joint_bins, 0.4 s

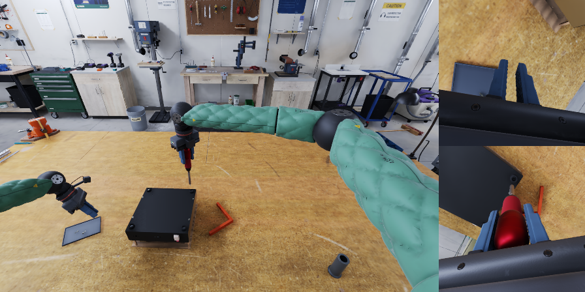R joints 89 12 -93 84 -91 86 26, 810 147 1088, 0 0 -100, 71 -70 0, 35. L joints 58 75 -80 91 -68 63 -56, 686 554 881, 0 -48 -88, -87 -43 23, 14. Torso joints 799. Camera 155 8 1578, 84 0 -54, 1 -100 0

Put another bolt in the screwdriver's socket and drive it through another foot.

123 129 125 126 124 124 127 57 131 133 116 128 56 129 195 22 127
